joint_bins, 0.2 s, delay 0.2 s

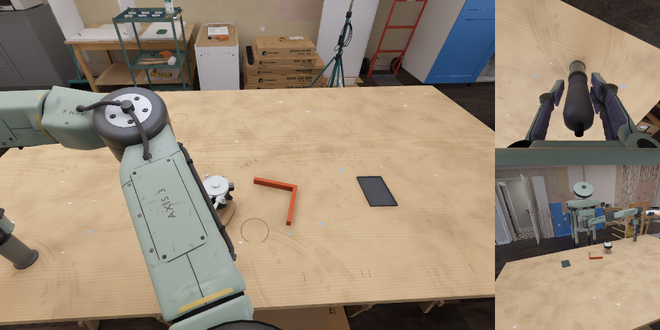R joints -19 108 -91 78 -72 92 -104, 526 507 127, 0 1 -100, -36 93 1, 46. Torso joints 581. Base. Camera 239 -3 556, 73 -3 -68, -4 -100 0

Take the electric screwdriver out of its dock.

128 128 128 128 128 128 128 32 128 128 128 128
